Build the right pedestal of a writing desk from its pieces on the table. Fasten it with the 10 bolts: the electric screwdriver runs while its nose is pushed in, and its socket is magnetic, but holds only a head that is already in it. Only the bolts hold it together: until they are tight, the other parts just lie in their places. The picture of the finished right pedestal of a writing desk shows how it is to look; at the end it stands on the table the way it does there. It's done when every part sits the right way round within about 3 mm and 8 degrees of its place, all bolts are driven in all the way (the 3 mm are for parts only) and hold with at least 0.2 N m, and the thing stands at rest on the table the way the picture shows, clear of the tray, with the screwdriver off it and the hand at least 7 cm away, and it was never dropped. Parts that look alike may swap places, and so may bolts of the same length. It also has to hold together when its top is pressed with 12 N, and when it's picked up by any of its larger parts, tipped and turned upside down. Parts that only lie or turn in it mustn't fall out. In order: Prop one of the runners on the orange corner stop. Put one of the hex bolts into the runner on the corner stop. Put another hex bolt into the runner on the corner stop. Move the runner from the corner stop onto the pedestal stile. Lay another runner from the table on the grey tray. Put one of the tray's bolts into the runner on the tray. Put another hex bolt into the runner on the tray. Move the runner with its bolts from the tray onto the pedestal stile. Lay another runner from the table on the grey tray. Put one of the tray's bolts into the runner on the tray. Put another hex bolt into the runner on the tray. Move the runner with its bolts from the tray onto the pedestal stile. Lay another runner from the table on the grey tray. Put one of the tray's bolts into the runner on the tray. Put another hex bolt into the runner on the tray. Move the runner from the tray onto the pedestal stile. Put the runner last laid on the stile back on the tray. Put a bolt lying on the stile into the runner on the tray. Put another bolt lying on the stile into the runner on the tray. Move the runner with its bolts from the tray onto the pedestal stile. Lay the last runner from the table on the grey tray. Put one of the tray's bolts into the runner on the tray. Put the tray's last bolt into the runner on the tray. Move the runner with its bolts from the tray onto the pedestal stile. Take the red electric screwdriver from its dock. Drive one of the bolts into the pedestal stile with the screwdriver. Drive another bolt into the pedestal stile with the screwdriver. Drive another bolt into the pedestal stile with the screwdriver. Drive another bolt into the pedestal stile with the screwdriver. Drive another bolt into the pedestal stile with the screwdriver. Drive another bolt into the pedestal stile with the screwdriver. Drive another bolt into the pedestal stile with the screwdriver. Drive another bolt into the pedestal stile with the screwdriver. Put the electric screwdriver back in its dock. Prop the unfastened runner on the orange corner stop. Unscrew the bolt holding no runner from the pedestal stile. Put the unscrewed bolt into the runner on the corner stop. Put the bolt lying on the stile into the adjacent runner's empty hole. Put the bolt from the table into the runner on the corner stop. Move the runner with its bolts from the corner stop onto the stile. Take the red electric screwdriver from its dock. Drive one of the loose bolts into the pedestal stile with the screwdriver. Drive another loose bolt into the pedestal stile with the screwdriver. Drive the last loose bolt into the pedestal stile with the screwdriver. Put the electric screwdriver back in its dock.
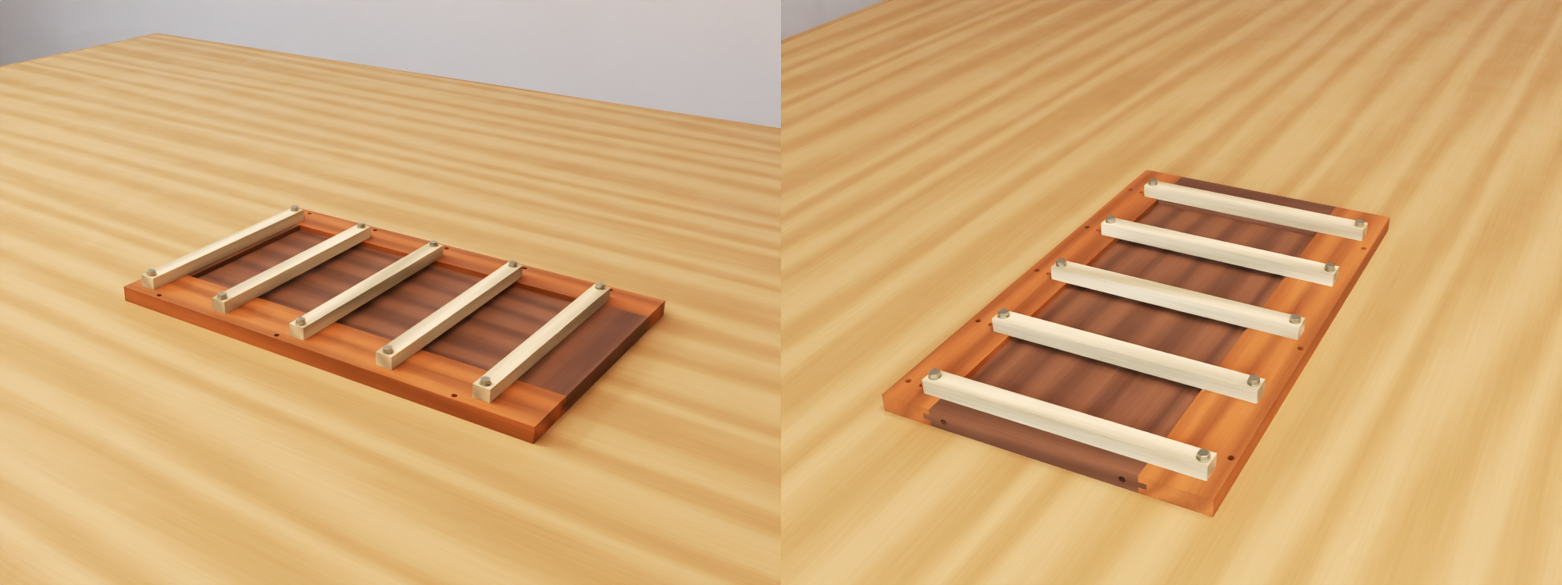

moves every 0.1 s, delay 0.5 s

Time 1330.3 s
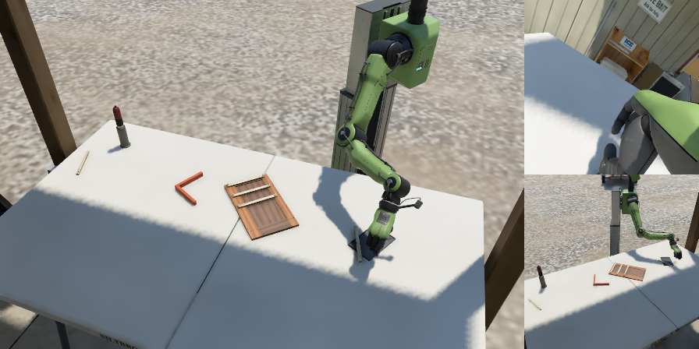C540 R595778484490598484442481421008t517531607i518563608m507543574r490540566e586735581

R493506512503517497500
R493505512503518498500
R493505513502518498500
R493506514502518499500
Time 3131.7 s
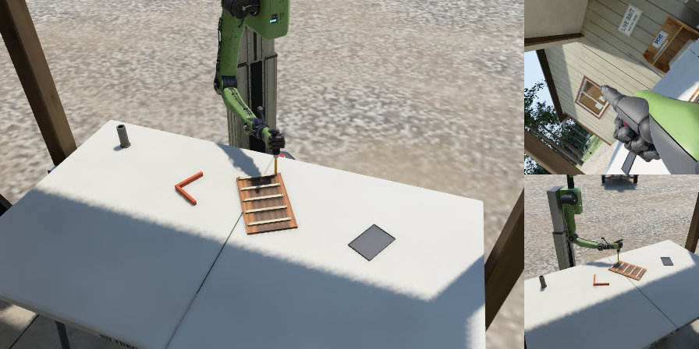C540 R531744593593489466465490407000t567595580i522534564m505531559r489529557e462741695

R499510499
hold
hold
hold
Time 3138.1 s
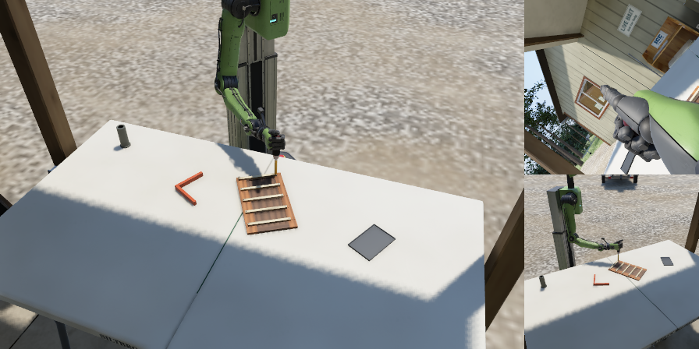C540 R531745593593488466464491407000t567595580i522534564m505531559r489529557e462741695

R495504490506501498500
R496504491505501498500
R496505491505501499500
R496506491506502499500
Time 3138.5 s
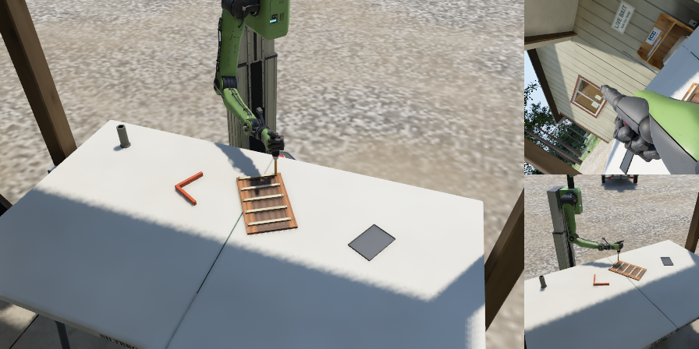C540 R530744590593488464464498407000t567595580i522534564m505531559r489529557e462740693

R496506491506502499500
R495505491506502499500
R495505491506502499500
R496506491505502499500
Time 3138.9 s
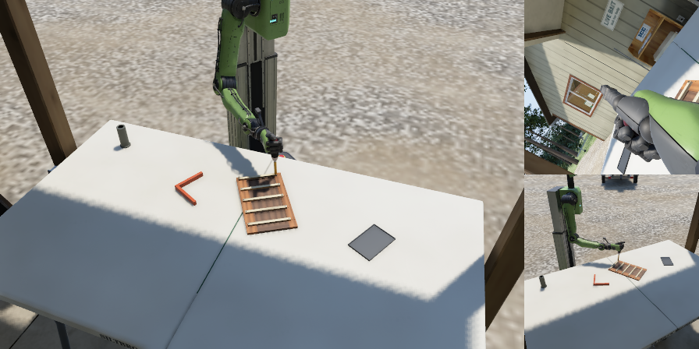C540 R528745586592488462463506407000t567595580i522534564m505531559r489529557e461739691

R496506492505502499500
R495506492506502499500
R495506492506502499500
R495506491505502499500
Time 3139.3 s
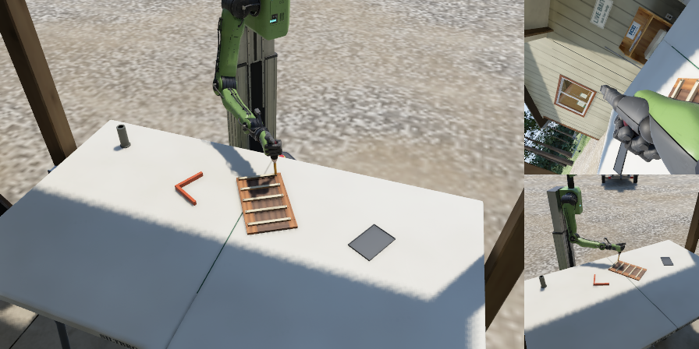C540 R527745582591489459461515409000t567595580i522534564m505531559r489529557e461739689

R495506492505502499500
R495507492506502499500
R496507492505502500500
R496506493505502500500
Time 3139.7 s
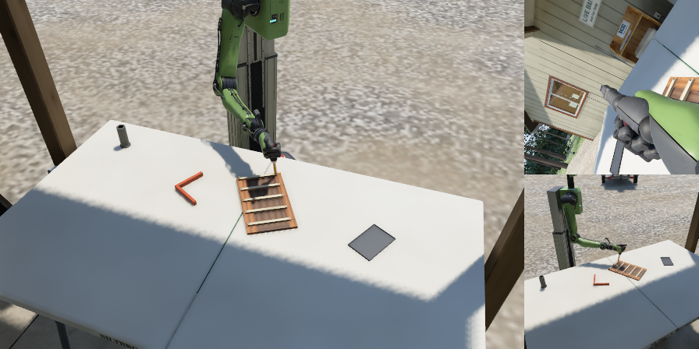C540 R525746578589491455458522412000t567595580i522534564m505531559r489529557e462738687

R497504495504502500500
R498501497
R499497501500500501500
R501493504498499501500
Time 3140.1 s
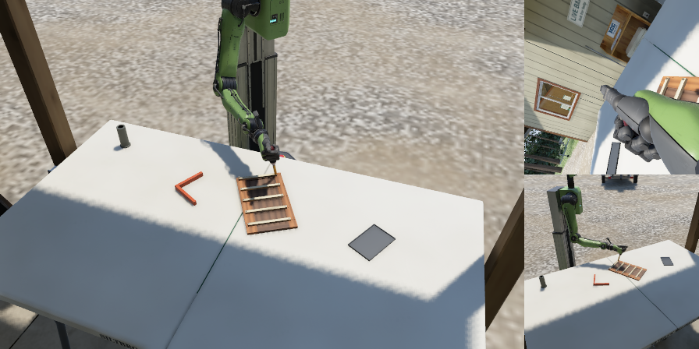C540 R524748575587492452456529415000t567595580i522534564m505531559r489529557e462737685

R501492504
hold
hold
hold
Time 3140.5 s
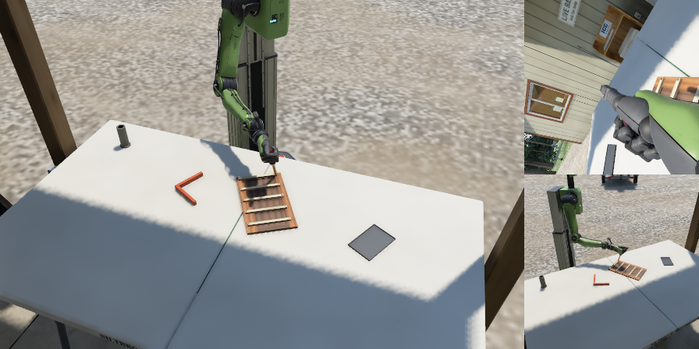C540 R523748573586494450454533417000t567595580i522534564m505531559r489529557e462737684

hold
hold
hold
hold
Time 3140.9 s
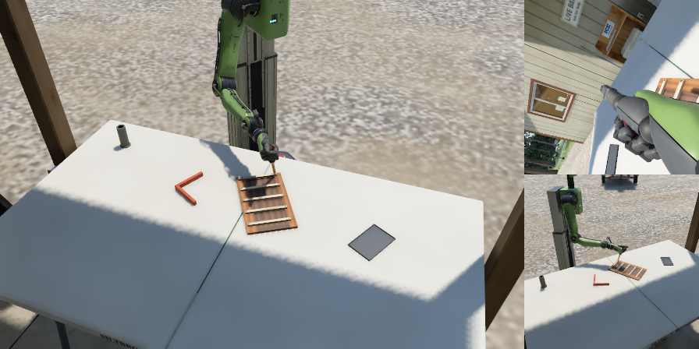C540 R523746574587493451455531416000t566595580i522534564m505531558r489529557e461737684

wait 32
R500496502499499500500
R499489504498499500500
R495482508495497500500
R488478512492495500500
R480479515489493500500
R474484516487491501500
R470489516487490503500
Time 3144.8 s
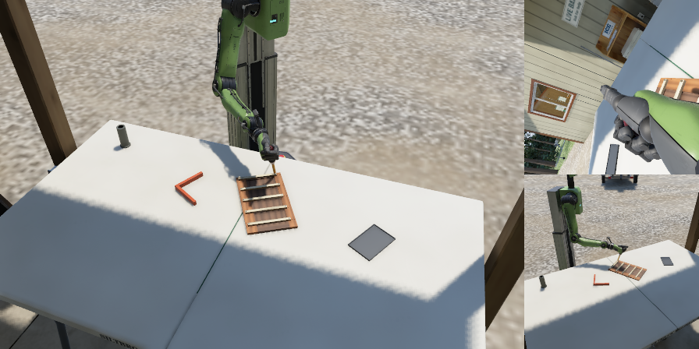C540 R523745574587492452456530415000t566595580i522534564m505531558r489529557e460737685

R468493516488490504500
R467497516488489504500r500503495
R465500515489489504500
R468504511492492504500
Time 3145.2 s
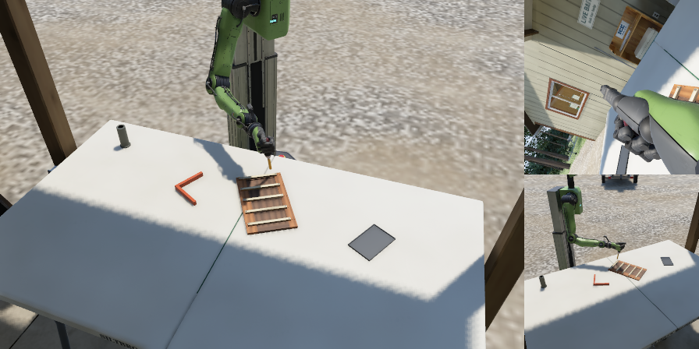C540 R517736579591486460462518409000t566595580i522534564m505531558r489529556e448734686

R476509505495496503500
R486513502498500502500
R494513500
R499509500500502501500
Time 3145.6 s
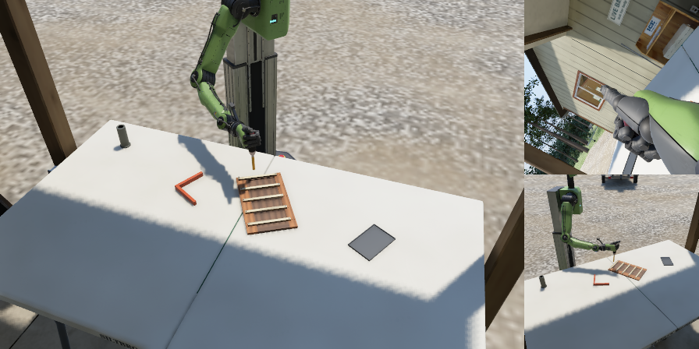C540 R503734587596485477477498403000t566595580i522534564m505531558r489529556e433727686

hold
hold
hold
hold
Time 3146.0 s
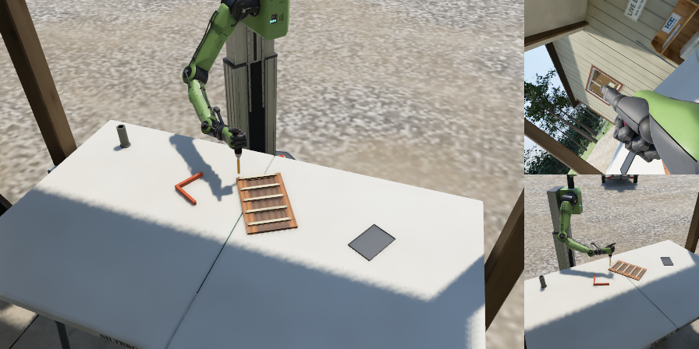C540 R494738589598488483481492402000t566595580i522534564m505531558r489529556e431725686

hold
hold
hold
hold
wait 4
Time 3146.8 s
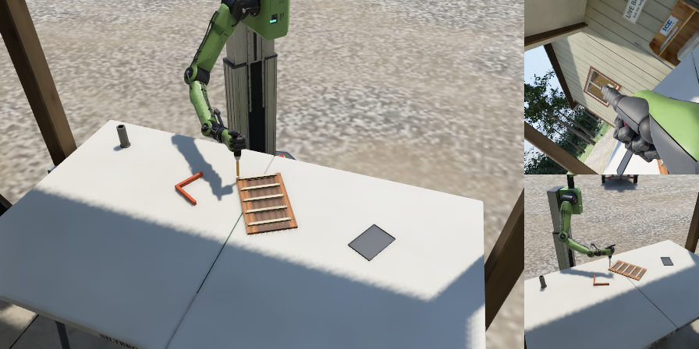C540 R494740589597488481480492402000t566595580i522534564m505531558r489529556e432726686

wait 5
R501501501
R502503501499501500500
R502503501
R501502500
R501501500
hold
R500500501
R500501501500500500500
hold
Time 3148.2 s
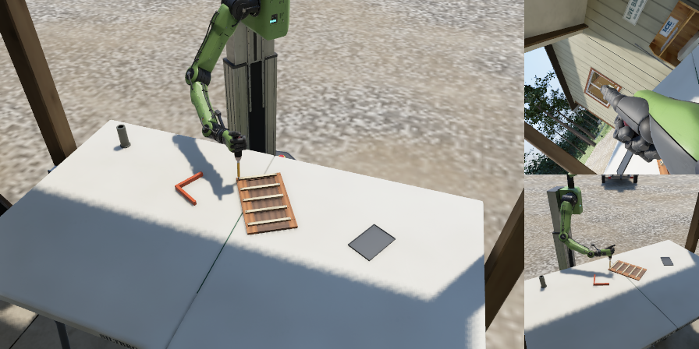C540 R495741589597487481479491403000t566595580i522534564m505531558r489529556e434727686

R499502500
hold
R500502500
R500502500
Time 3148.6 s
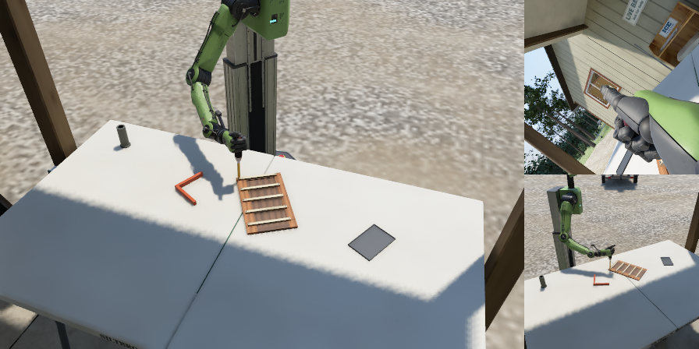C540 R495742589597487480479491403000t566595580i522534564m505531558r489529556e434727686

hold
hold
hold
hold
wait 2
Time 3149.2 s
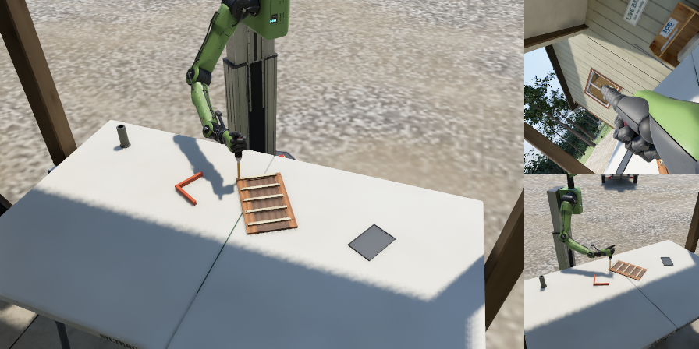C540 R495742589597488480479490403000t566595580i522534564m505531558r489529556e434727686

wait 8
R499503499
R498504499501500499500
R498505499501500498500
R498506499
R499507499501501499500
R500506499
R499507499500501500500
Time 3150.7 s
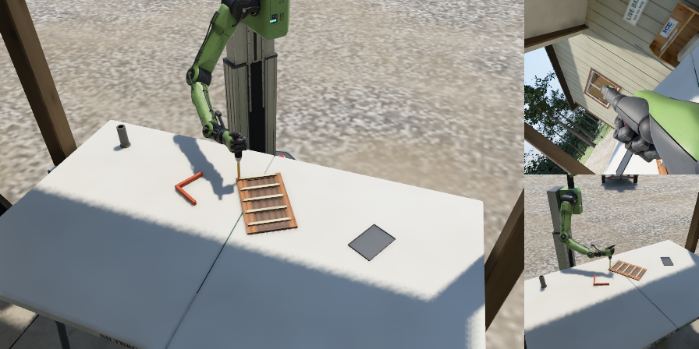C540 R494742589597487480479491403000t566595580i522534564m505531558r489529556e434727686

R499507499
R499507499501501499500
R498508499
R498508499
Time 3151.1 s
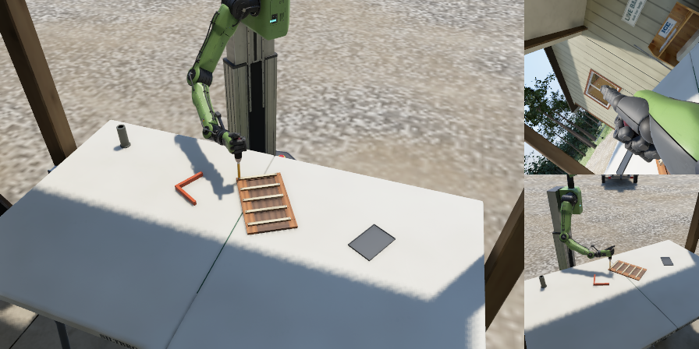C540 R494743589597486480478491403000t566595580i522534564m505531558r489529556e435728686

R498509499
R498509498501501499500
hold
hold
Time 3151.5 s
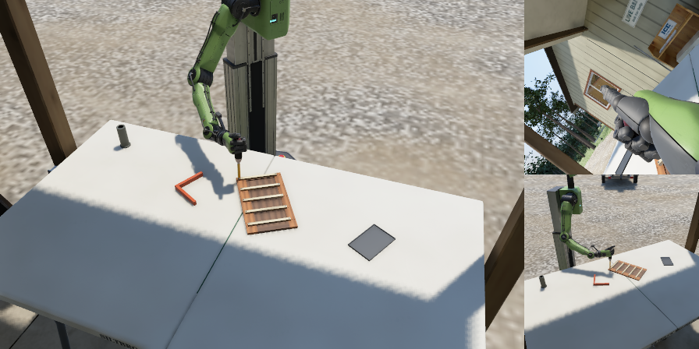C540 R494743589597487479478490403000t566595580i522534564m505531558r489529556e436728686

hold
hold
R498509499
hold
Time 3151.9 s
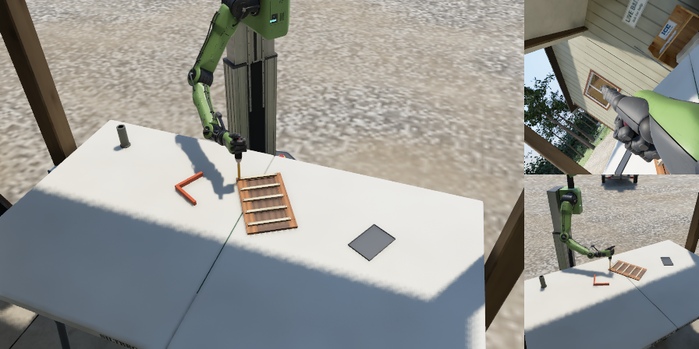C540 R494744589597487479477490403000t566595580i522534564m505531558r489529556e436728686

hold
hold
hold
hold
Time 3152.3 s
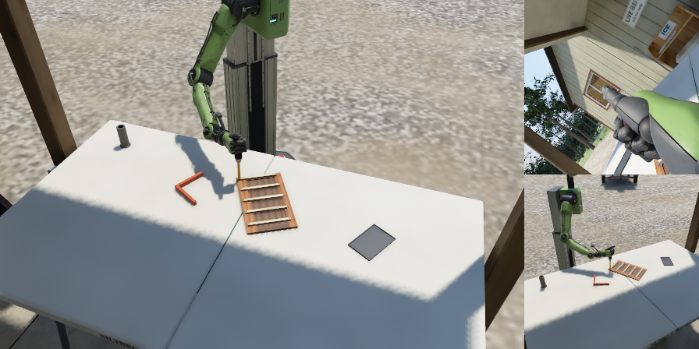C540 R495744589597487479477490403000t566595580i522534564m505531558r489529556e436728686

hold
hold
R498509499
hold
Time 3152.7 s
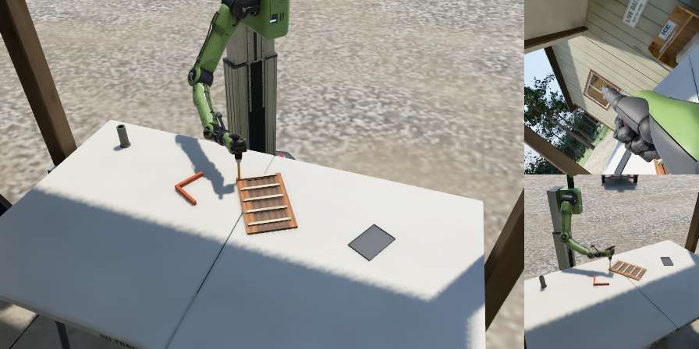C540 R495744589597487479477490403000t566595580i522534564m505531558r489529556e436728686

hold
hold
R498509498
hold
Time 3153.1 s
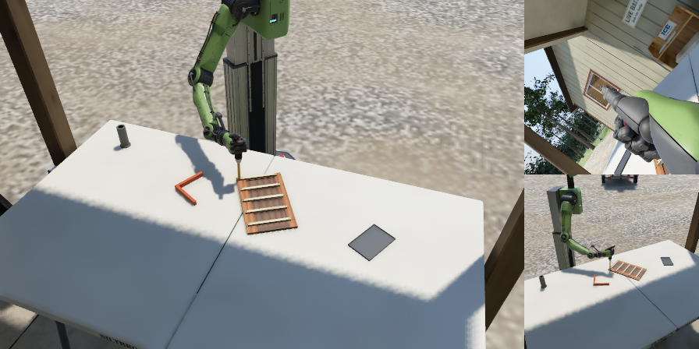C540 R495744589597487479477490403000t566595580i522534564m505531558r489529556e436728686

hold
R498509499
hold
R498509498
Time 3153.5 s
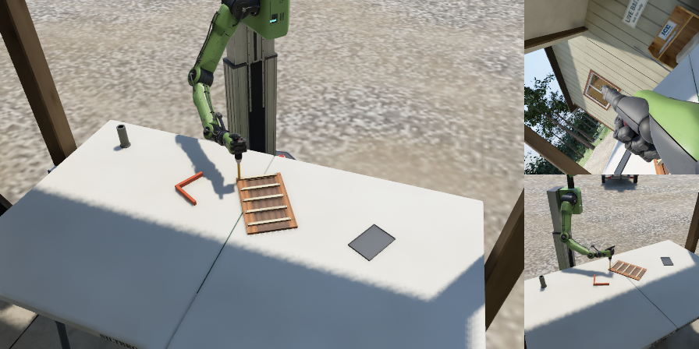C540 R495744589597487479477490403000t566595580i522534564m505531558r489529556e436728686

hold
R498509498
hold
R498509498501501498500
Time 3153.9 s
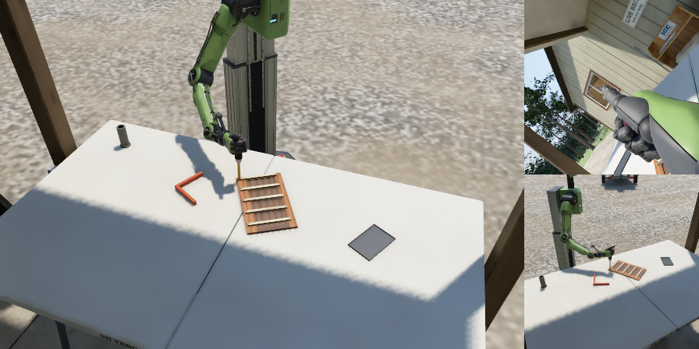C540 R495744589597487479477490403000t566595580i522534564m505531558r489529556e436728687

hold
hold
hold
R497509499
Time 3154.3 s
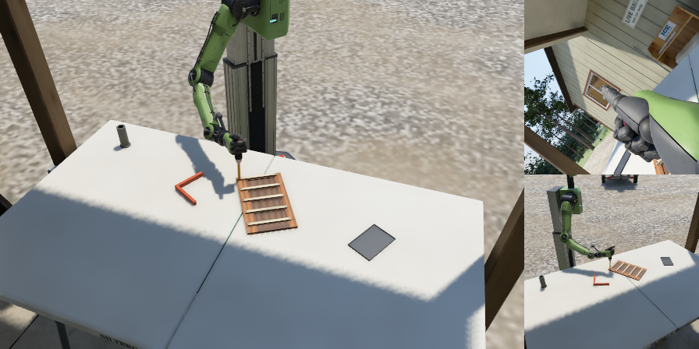C540 R495744589597487478477490403000t566595580i522534564m505531558r489529556e436728686

hold
hold
hold
hold
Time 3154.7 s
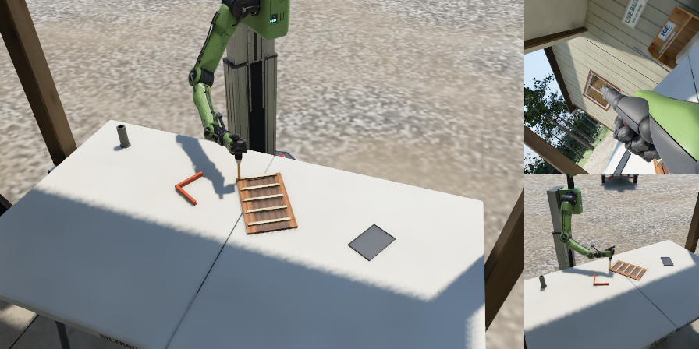C540 R495744589597487478477490403000t566595580i522534564m505531558r489529556e436728686

hold
R498509498
hold
R497509499
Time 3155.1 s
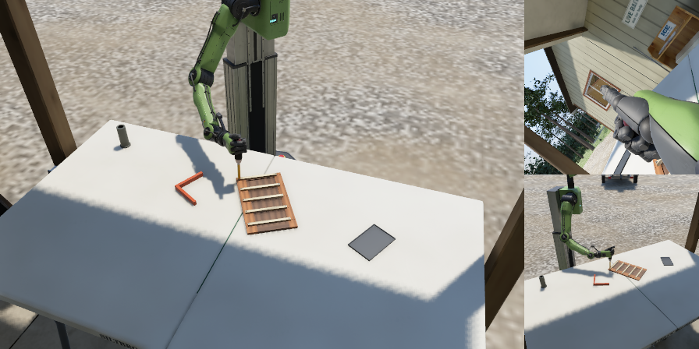C540 R494745589597487478477490403000t566595580i522534564m505531558r489529556e436728686

R497509499
hold
R498509498
hold
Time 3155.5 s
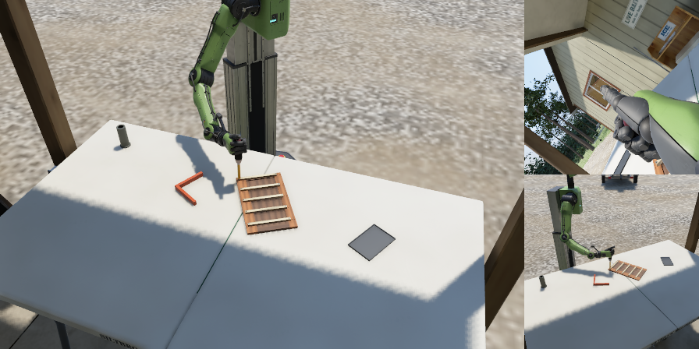C540 R495745589597487478477490403000t566595580i522534564m505531558r489529556e437728686

hold
R498510498r499503495
hold
hold
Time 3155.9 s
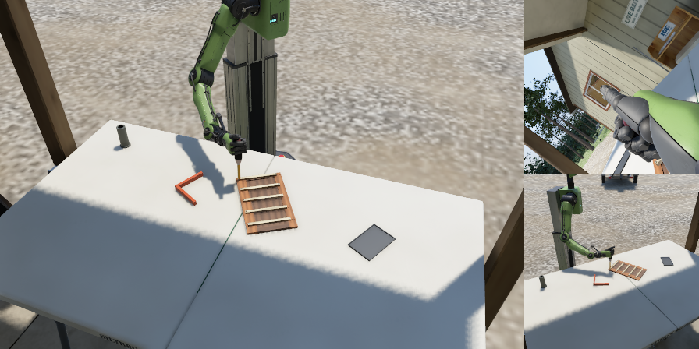C540 R494745589597487478477490403000t566595580i522534563m505531558r489529555e436728686

hold
hold
hold
hold
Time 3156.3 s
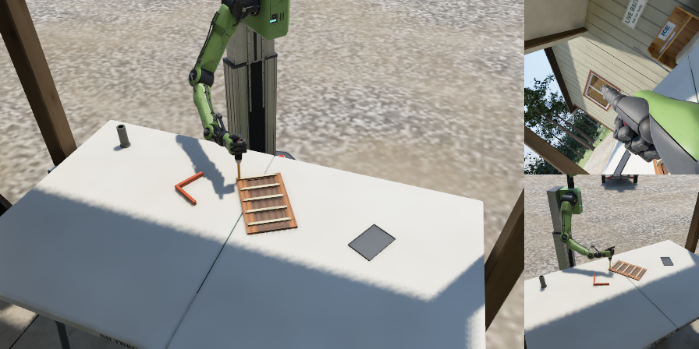C540 R494745589597487478477490403000t566595580i522534564m505531558r489529556e437728686

hold
hold
hold
hold
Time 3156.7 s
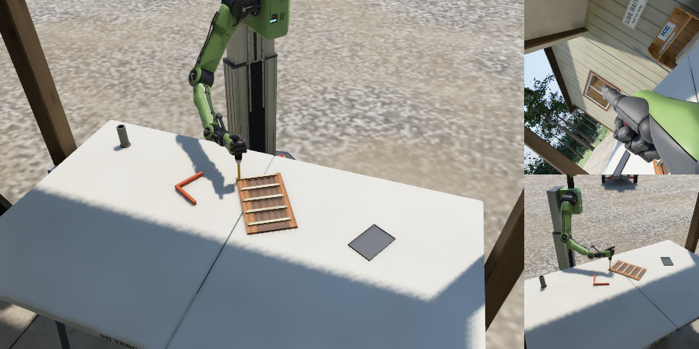C540 R494745589597487478477490403000t566595580i522534564m505531558r489529556e437728686

hold
hold
hold
hold
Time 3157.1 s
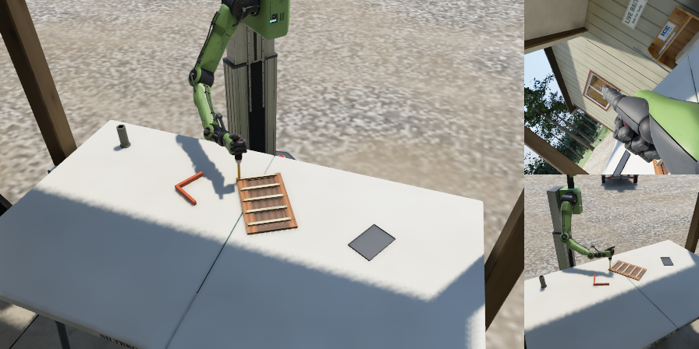C540 R495745589597487478477490403000t566595580i522534564m505531558r489529556e437728686

hold
hold
hold
hold
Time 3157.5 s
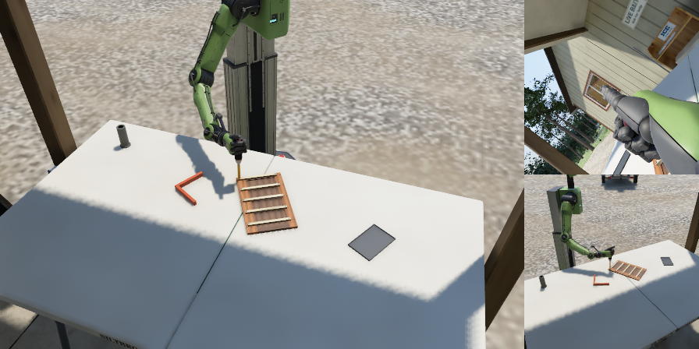C540 R494745589597487478477490403000t566595580i522534564m505531558r489529556e437728686

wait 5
R498508500501500498500
R499505502499499499500
R500503505498499500500
R501503507497498500500
R501503508496499500500
R502504508495499501500
R502504508495499501500
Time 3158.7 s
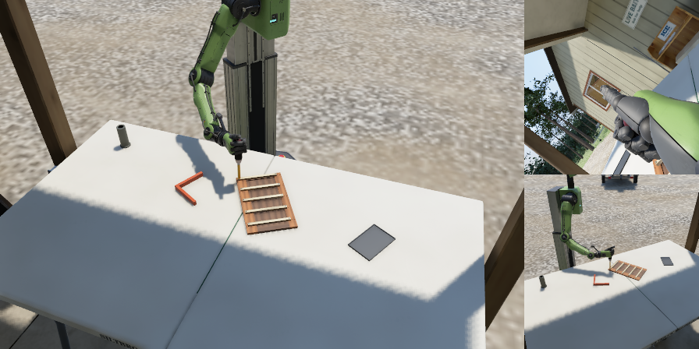C540 R495745589597488478477489403000t566595580i522534564m505531558r489529556e436728687

R502504508496499501500
R502503508496499501500
R502503508496500502500
R502504508495500502500
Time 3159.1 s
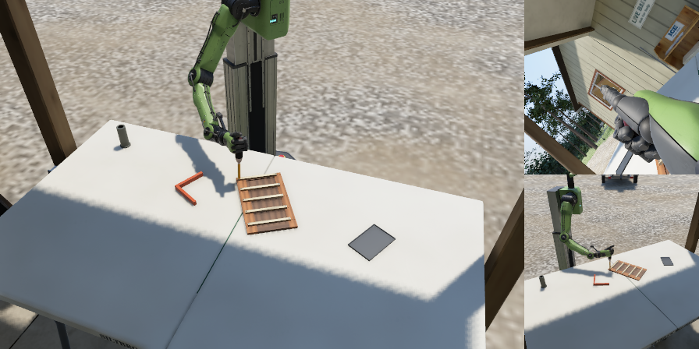C540 R496744592598488482480483404000t566595580i522534564m505531558r489529556e436729688

R502504508495500501500
R502504508495500501500
R502504508495500502500
R503505508495500502500
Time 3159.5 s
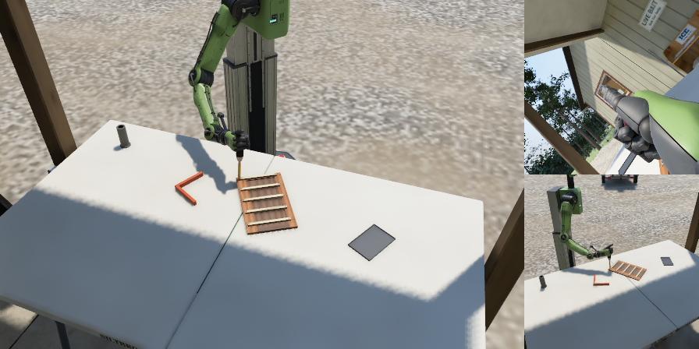C540 R497745596598489484482476405000t566595580i522534564m505531558r489529556e436729689

R503504508495500502500
R502504507495500502500
R502505507495501501500
R502505507495501501500
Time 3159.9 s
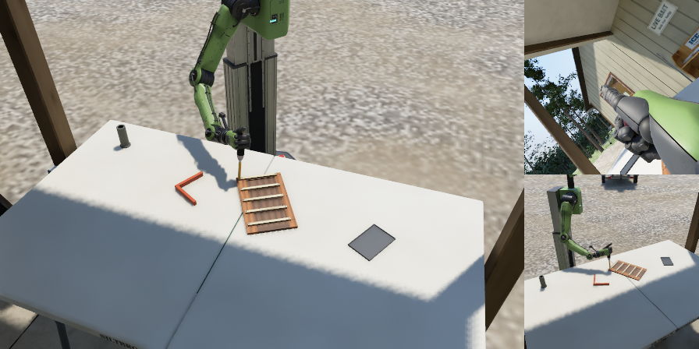C540 R498745599598490485483469407000t566595580i522534564m505531558r489529556e437730690

R502504507495501502500
R502504507496501502500
R501504506496501501500
R500502505497500501500
